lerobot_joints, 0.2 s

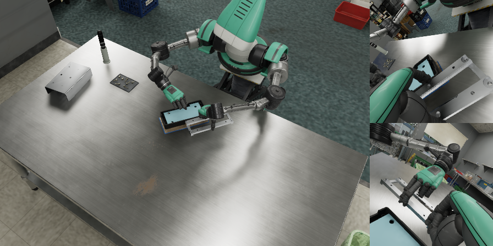R joints 101 42 -61 84 119 -62 -34, 625 -47 141, -3 43 -90, 30 86 40, 0, tips 21 44 80, 18 47 124, 6 44 75, -10 40 66, -22 39 60. L joints 115 23 -75 57 121 -104 -85, 604 86 101, 0 0 -100, 62 79 0, 80, tips 15 -2 125, 23 -96 126, 6 -97 126, -10 -43 56, -22 -42 51. Torso joints 74. Base. Camera 1532 554 1349, -53 -35 -77, -55 84 -1
{"right_j1.pos": 100.8, "right_j2.pos": 41.7, "right_j3.pos": -61.3, "right_j4.pos": 84.4, "right_j5.pos": 119.3, "right_j6.pos": -62.5, "right_j7.pos": -34.1, "right_grip.pos": 0, "right_thumb_x.pos": 20.8, "right_thumb_y.pos": 43.7, "right_thumb_z.pos": 80.3, "right_index_x.pos": 17.6, "right_index_y.pos": 47.3, "right_index_z.pos": 124.4, "right_middle_x.pos": 6.0, "right_middle_y.pos": 43.7, "right_middle_z.pos": 74.7, "right_ring_x.pos": -10.2, "right_ring_y.pos": 40.0, "right_ring_z.pos": 66.1, "right_little_x.pos": -21.9, "right_little_y.pos": 38.9, "right_little_z.pos": 59.7, "left_j1.pos": 114.6, "left_j2.pos": 23.0, "left_j3.pos": -75.2, "left_j4.pos": 56.7, "left_j5.pos": 121.5, "left_j6.pos": -104.5, "left_j7.pos": -85.2, "left_grip.pos": 83, "left_thumb_x.pos": 15.0, "left_thumb_y.pos": -1.8, "left_thumb_z.pos": 125.3, "left_index_x.pos": 23.3, "left_index_y.pos": -96.4, "left_index_z.pos": 126.4, "left_middle_x.pos": 5.8, "left_middle_y.pos": -97.1, "left_middle_z.pos": 125.6, "left_ring_x.pos": -10.2, "left_ring_y.pos": -42.8, "left_ring_z.pos": 55.7, "left_little_x.pos": -22.0, "left_little_y.pos": -41.6, "left_little_z.pos": 50.6, "t1.pos": 73.6, "forward.pos": 0.0, "left.pos": 0.0, "turn_left.pos": 0.0}

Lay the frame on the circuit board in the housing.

{"right_j1.pos": 100.9, "right_j2.pos": 41.6, "right_j3.pos": -61.4, "right_j4.pos": 84.4, "right_j5.pos": 119.2, "right_j6.pos": -62.4, "right_j7.pos": -33.9, "right_grip.pos": 0, "right_thumb_x.pos": 20.8, "right_thumb_y.pos": 43.8, "right_thumb_z.pos": 80.0, "right_index_x.pos": 17.3, "right_index_y.pos": 47.5, "right_index_z.pos": 124.6, "right_middle_x.pos": 6.0, "right_middle_y.pos": 43.4, "right_middle_z.pos": 74.7, "right_ring_x.pos": -10.3, "right_ring_y.pos": 40.1, "right_ring_z.pos": 66.2, "right_little_x.pos": -21.9, "right_little_y.pos": 38.8, "right_little_z.pos": 59.7, "left_j1.pos": 114.6, "left_j2.pos": 23.2, "left_j3.pos": -75.1, "left_j4.pos": 56.8, "left_j5.pos": 121.6, "left_j6.pos": -104.5, "left_j7.pos": -85.2, "left_grip.pos": 68, "left_thumb_x.pos": 16.2, "left_thumb_y.pos": -36.2, "left_thumb_z.pos": 122.7, "left_index_x.pos": 22.0, "left_index_y.pos": -77.4, "left_index_z.pos": 127.3, "left_middle_x.pos": 6.1, "left_middle_y.pos": -82.2, "left_middle_z.pos": 124.9, "left_ring_x.pos": -10.3, "left_ring_y.pos": -42.5, "left_ring_z.pos": 55.9, "left_little_x.pos": -21.7, "left_little_y.pos": -41.6, "left_little_z.pos": 50.6, "t1.pos": 73.7, "forward.pos": -0.9, "left.pos": -56.1, "turn_left.pos": 0.0}
